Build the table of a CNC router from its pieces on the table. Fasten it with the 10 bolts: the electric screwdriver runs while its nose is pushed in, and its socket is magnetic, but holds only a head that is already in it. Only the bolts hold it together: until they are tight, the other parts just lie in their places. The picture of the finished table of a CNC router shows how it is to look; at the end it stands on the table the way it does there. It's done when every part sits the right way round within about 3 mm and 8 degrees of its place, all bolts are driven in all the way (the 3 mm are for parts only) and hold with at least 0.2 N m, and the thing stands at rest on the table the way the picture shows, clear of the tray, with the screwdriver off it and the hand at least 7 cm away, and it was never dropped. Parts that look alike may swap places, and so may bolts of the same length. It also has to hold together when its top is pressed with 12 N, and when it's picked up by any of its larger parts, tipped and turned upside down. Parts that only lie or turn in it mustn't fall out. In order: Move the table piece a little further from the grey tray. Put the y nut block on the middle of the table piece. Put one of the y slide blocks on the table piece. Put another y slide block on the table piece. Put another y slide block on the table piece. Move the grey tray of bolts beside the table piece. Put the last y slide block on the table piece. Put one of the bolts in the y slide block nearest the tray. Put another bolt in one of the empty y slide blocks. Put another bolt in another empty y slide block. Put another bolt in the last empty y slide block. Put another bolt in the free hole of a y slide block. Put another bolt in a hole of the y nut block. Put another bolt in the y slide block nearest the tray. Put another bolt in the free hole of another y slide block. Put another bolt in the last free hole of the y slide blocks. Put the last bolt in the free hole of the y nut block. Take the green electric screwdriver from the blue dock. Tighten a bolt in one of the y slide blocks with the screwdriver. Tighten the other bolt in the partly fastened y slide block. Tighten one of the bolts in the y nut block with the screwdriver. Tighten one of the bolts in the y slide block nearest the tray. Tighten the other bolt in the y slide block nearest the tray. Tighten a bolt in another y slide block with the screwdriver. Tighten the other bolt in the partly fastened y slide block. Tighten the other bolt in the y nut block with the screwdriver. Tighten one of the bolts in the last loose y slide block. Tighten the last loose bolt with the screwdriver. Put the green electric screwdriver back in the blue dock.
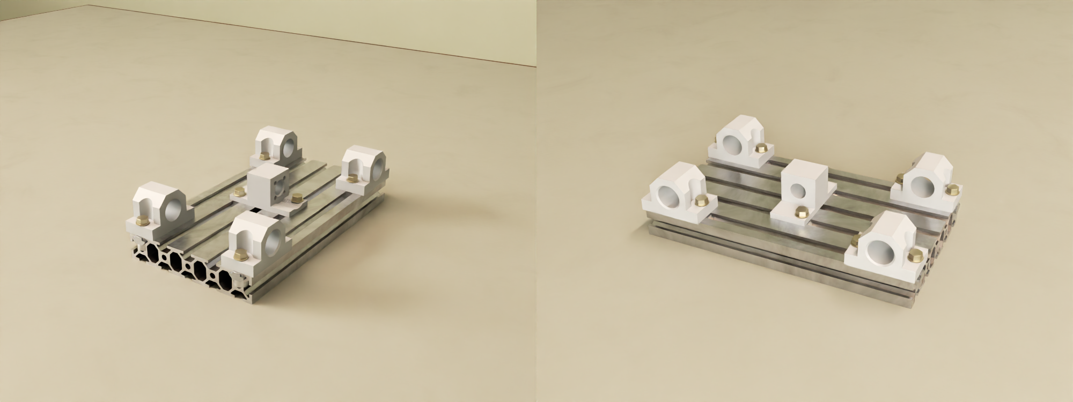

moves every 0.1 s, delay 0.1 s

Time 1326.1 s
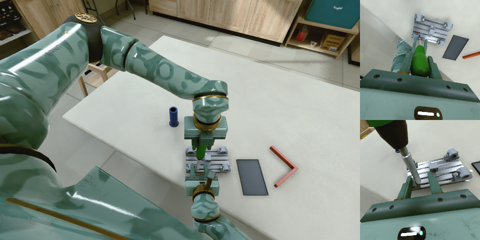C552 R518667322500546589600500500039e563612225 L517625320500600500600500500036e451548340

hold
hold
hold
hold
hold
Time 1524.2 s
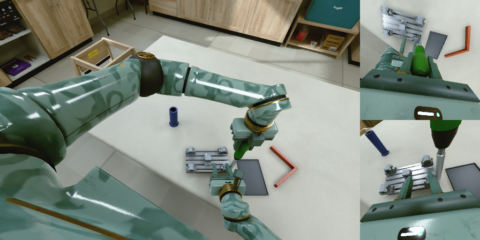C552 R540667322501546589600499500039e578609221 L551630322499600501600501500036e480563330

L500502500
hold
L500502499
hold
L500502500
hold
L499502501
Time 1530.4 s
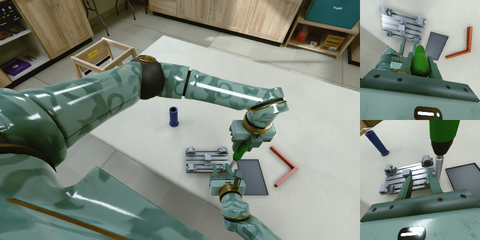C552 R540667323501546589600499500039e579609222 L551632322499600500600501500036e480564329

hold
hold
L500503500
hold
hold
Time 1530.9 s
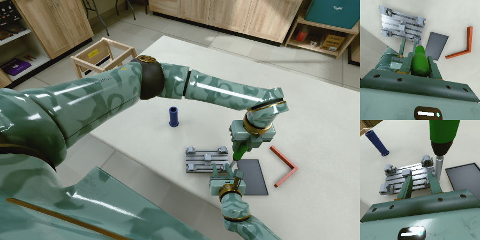C552 R540667323501546589600499500039e579609222 L551633322499600500600501500036e480565329

L500503500
hold
L500503500
hold
L500503500
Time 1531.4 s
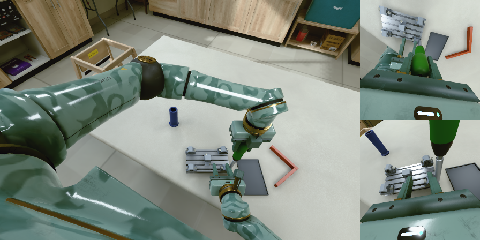C552 R540667323501546589600499500039e579609222 L551633322499600500600501500036e480565329

hold
L500503500
hold
L500503500
hold
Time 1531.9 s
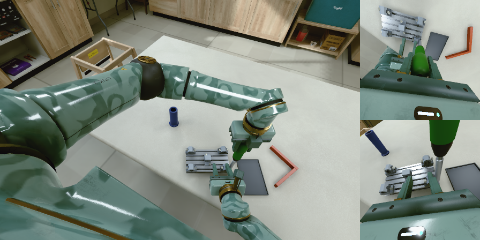C552 R540667323501546589600499500039e579609222 L551633322499600500600501501036e480565329

L500504499
hold
L500503500
hold
hold
hold
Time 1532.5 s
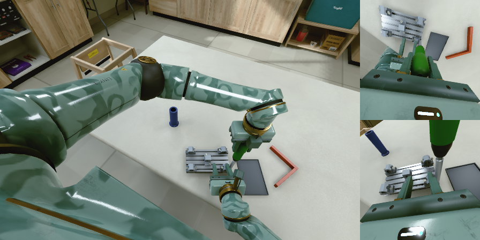C552 R540667323501546589600499500039e579609222 L551633322499600500600501500036e480565329

hold
hold
hold
hold
L500504500
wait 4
Le503488504
hold
hold
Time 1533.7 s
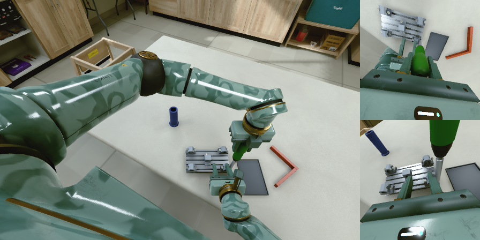C552 R540667323501546589600499500039e579609222 L551633323499600500600501500036e481561330

hold
hold
hold
hold
hold
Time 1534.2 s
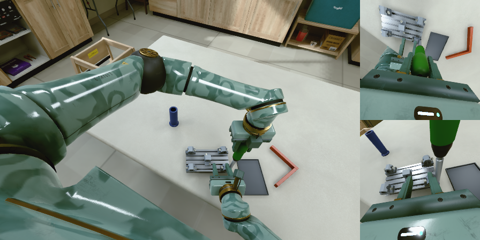C552 R540666322501546589600499500039e579609221 L551633322499600500600501500036e481561330

hold
hold
hold
hold
hold
hold
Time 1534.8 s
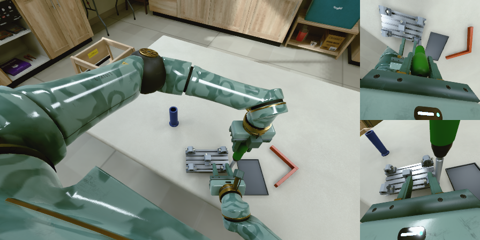C552 R540666322501546589600499500039e579609222 L551633322499600500600501500036e481561330

hold
hold
hold
hold
hold
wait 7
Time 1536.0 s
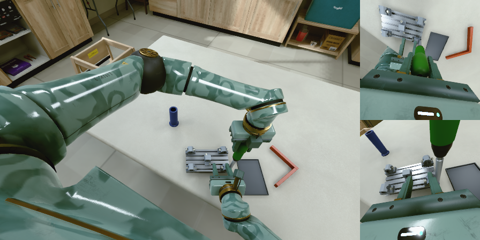C552 R540666322501546589600499500039e579609222 L551633322499600500600501500036e481561330

hold
hold
hold
hold
hold
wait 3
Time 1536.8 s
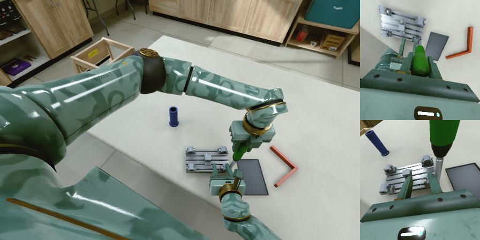C552 R540666322501546589600499500039e579609222 L551633322499600500600501500036e481561330

hold
hold
hold
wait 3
L500499500
L500492501
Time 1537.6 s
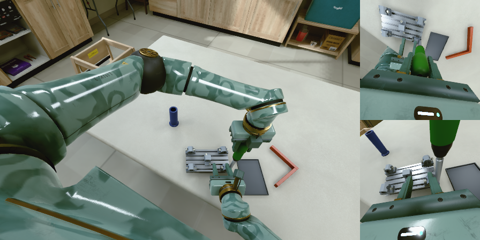C552 R540666322501546589600499500039e579609222 L551633322499600500600501500036e481561330

L500485501
L502478501
L502474500
L501474499
L499475499
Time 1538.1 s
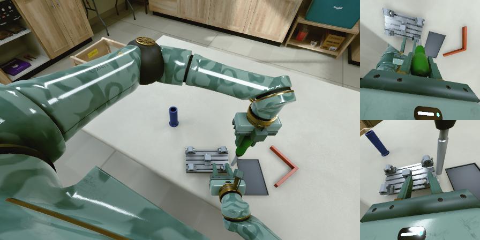C552 R540666322501546589600499500039e579609221 L552623322500600501600500500036e481556332

L496476498
L488482496
L476492493499500500500
L473505493
L482519495
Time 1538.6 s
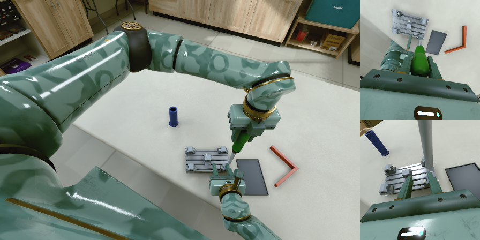C552 R539666322501546589600499500039e578609221 L543616320500600500600500500036e473551336

L492526497
L497522499
L499513499
L500505499
hold
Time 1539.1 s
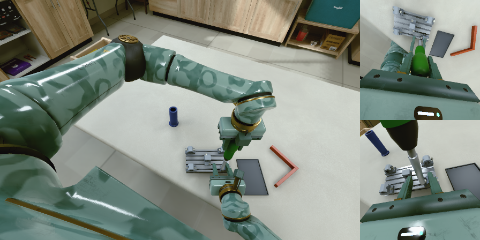C552 R539664325500546589600499500039e579607224 L541624322500600500600500500036e471555337

L500499500
hold
hold
hold
hold
hold
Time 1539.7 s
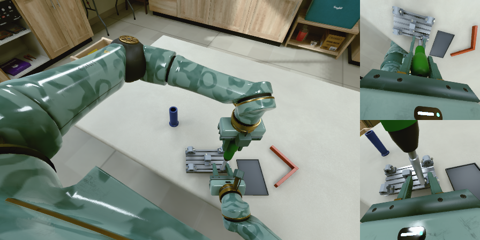C552 R540666322501546589600499500039e579609221 L541626319500600500600500500036e472557335

hold
hold
hold
hold
hold
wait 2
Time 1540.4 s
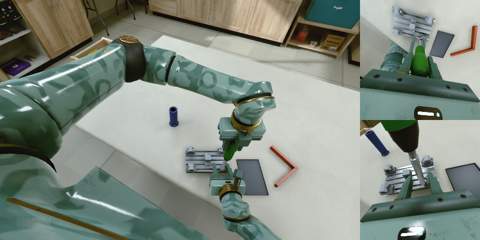C552 R540666322501546589600499500039e579609221 L541626319500600500600500500036e472557335

hold
hold
hold
hold
hold
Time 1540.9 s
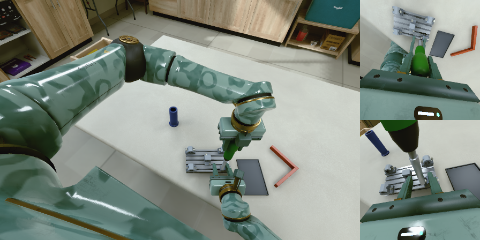C552 R540666322501546589600499500039e579609221 L541626319500600500600500500036e472557335

hold
hold
hold
hold
hold
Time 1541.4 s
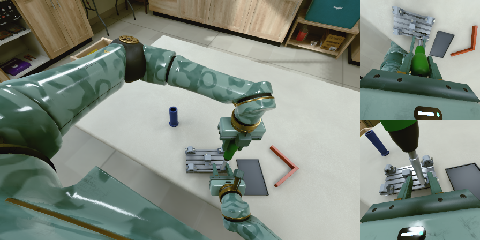C552 R540666322501546589600499500039e579609221 L541626319500600500600500500036e472557335

hold
hold
hold
hold
hold
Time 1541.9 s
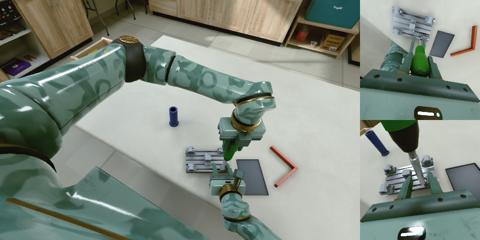C552 R540666322501546589600499500039e579609221 L541626319500600500600500500036e472557335

hold
hold
hold
hold
hold
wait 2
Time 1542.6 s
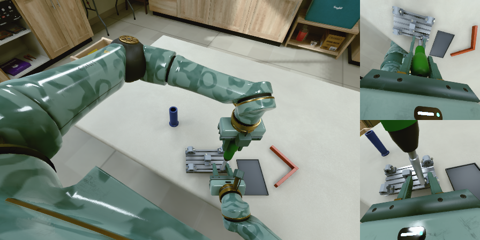C552 R540666322501546589600499500039e579609221 L541626319500600500600500500036e472557335

hold
hold
hold
hold
hold
hold
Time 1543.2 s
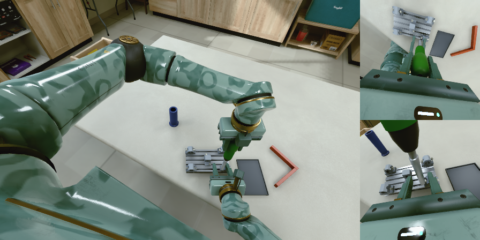C552 R540666322501546589600499500039e579609221 L541626319500600500600500500036e472557335

hold
hold
hold
hold
hold
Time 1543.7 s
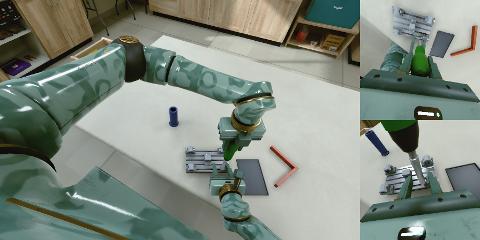C552 R540666322501546589600499500039e579609221 L541626319500600500600500500036e472557335

hold
hold
hold
hold
hold
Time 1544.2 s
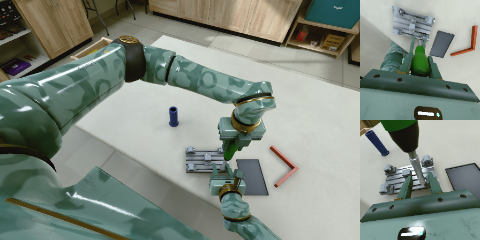C552 R540666322501546589600499500039e579609221 L541626319500600500600500500036e472557335

hold
hold
hold
hold
hold
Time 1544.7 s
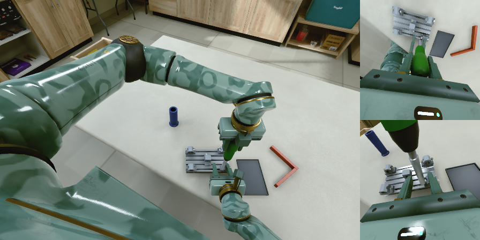C552 R540666322501546589600499500039e579609221 L541626319500600500600500500036e472557335

hold
hold
hold
hold
hold
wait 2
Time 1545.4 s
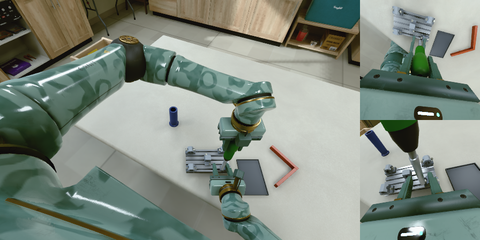C552 R540666322501546589600499500039e579609221 L541626319500600500600500500036e472557335

hold
hold
hold
hold
hold
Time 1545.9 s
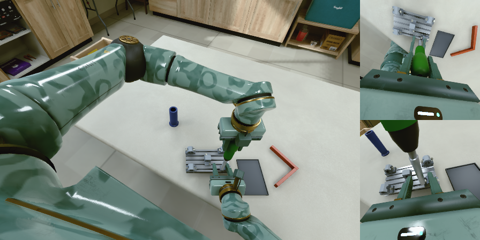C552 R540666322501546589600499500039e579609221 L541626319500600500600500500036e472557335

hold
hold
hold
hold
hold
hold
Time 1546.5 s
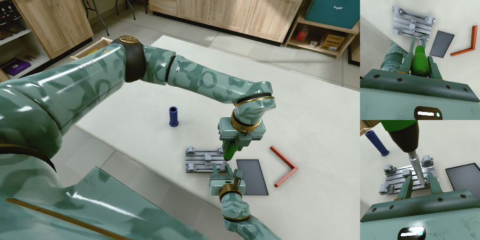C552 R540666322501546589600499500039e579609221 L541626319500600500600500500036e472557335

hold
hold
hold
hold
hold
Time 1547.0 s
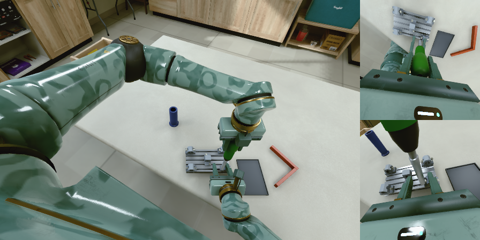C552 R540666322501546589600499500039e579609221 L541626319500600500600500500036e472557335

hold
hold
hold
hold
hold
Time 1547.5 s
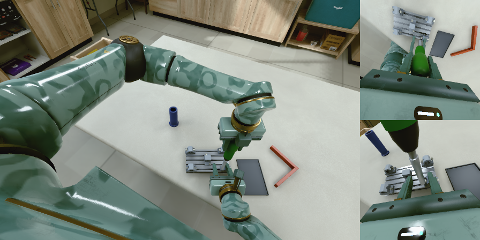C552 R540666322501546589600499500039e579609221 L541626319500600500600500500036e472557335

hold
hold
hold
hold
hold
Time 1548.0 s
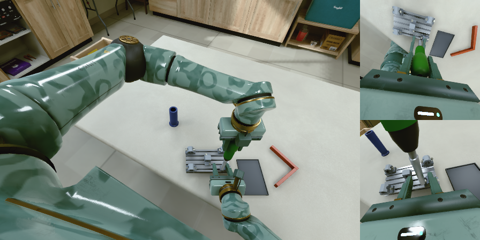C552 R540666322501546589600499500039e579609221 L541626319500600500600500500036e472557335

hold
hold
hold
hold
hold
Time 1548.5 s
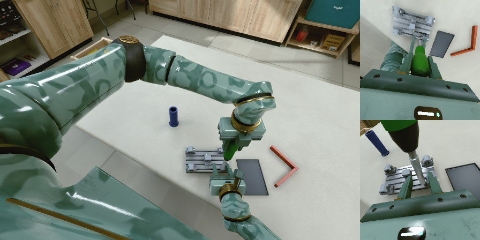C552 R540666322501546589600499500039e579609221 L541626319500600500600500500036e472557335

hold
hold
hold
hold
hold
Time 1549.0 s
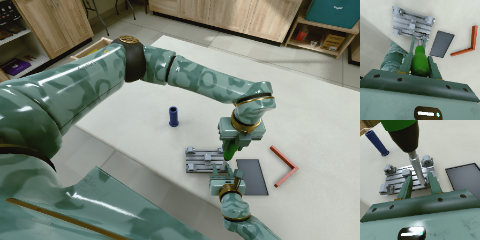C552 R540666322501546589600499500039e579609221 L541626319500600500600500500036e472557335

hold
hold
hold
hold
hold
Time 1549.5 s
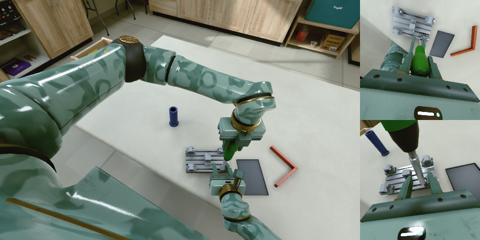C552 R540666322501546589600499500039e579609221 L541626319500600500600500500036e472557335

hold
hold
hold
hold
hold
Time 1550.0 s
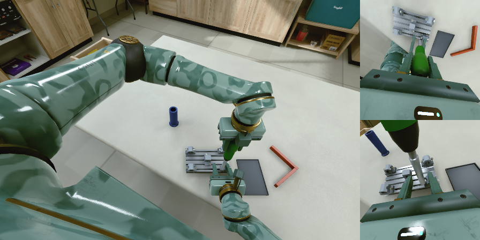C552 R540666322501546589600499500039e579609221 L541626319500600500600500500036e472557335

hold
hold
hold
hold
hold
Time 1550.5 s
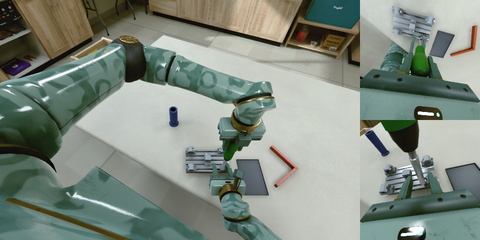C552 R540666322501546589600499500039e579609221 L541626319500600500600500500036e472557335

hold
hold
hold
hold
hold
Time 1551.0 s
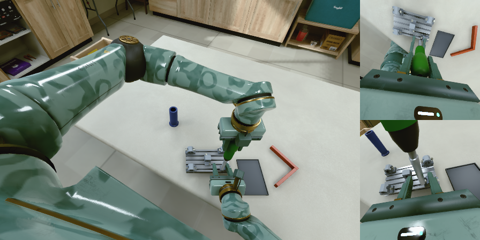C552 R540666322501546589600499500039e579609221 L541626319500600500600500500036e472557335

hold
hold
hold
hold
hold
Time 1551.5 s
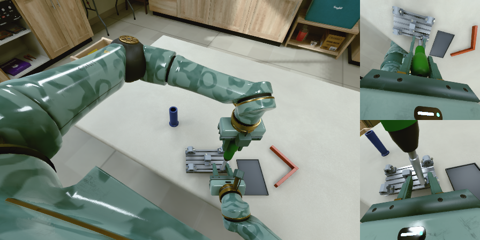C552 R540666322501546589600499500039e579609221 L541626319500600500600500500036e472557335

hold
hold
hold
hold
hold
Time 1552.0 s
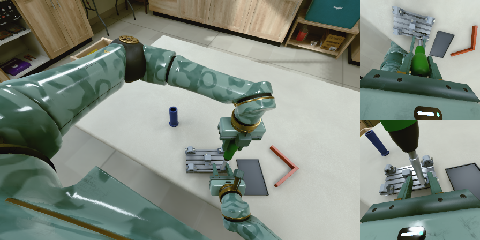C552 R540666322501546589600499500039e579609221 L541626319500600500600500500036e472557335

hold
hold
hold
hold
hold
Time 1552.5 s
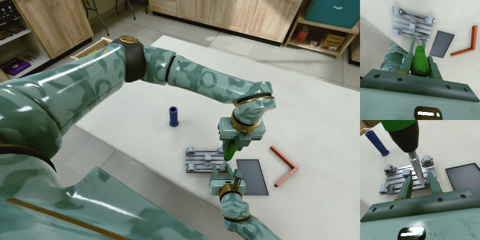C552 R540666322501546589600499500039e579609221 L541626319500600500600500500036e472557335

hold
hold
hold
hold
hold
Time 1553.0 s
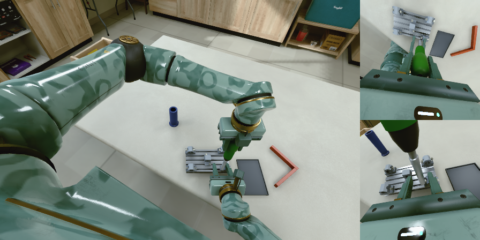C552 R540666322501546589600499500039e579609221 L541626319500600500600500500036e472557335

hold
hold
hold
hold
hold
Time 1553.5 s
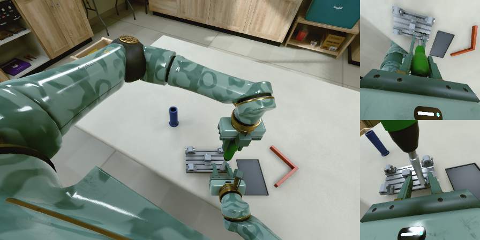C552 R540666322501546589600499500039e579609221 L541626319500600500600500500036e472557335

hold
hold
hold
L502499503
L504500507
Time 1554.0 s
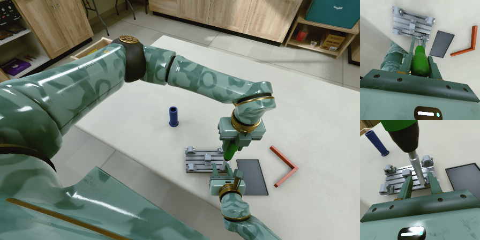C552 R540666322501546589600499500039e579609221 L541626319500600500600500500036e472557335

L504502508
L503503507
L502505504
L501505502
L500503501
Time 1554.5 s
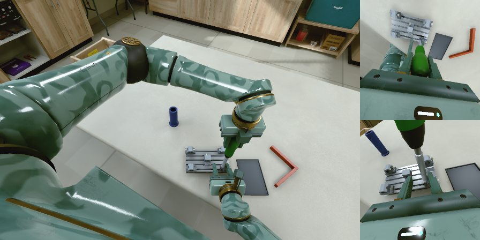C552 R540666322501546589600499500039e579609221 L543628323500600500600500500036e473558334

hold
hold
hold
hold
hold
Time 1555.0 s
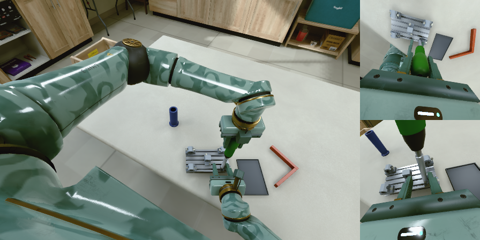C552 R540666322501546589600499500039e579609221 L543629323499600499600501500036e473558334

hold
hold
hold
hold
hold
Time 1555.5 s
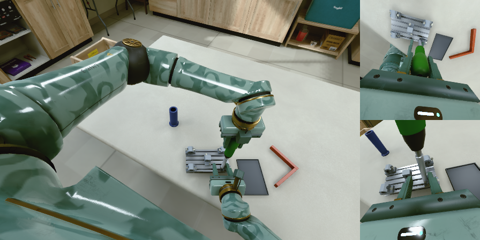C552 R540666322501546589600499500039e579609221 L543629323499600499600501500036e473558334

hold
hold
hold
hold
hold
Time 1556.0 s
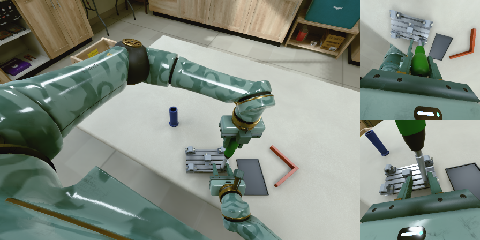C552 R540666322501546589600499500039e579609221 L543629323499600499600501500036e473558334

hold
hold
hold
hold
L500501500
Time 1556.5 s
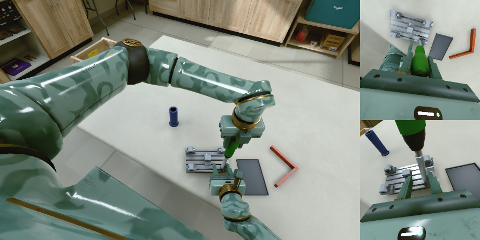C552 R540666322501546589600499500039e579609221 L543629323499600500600501500036e473558334

L500502499
L500503499
L499503499
L499503499
L500504499
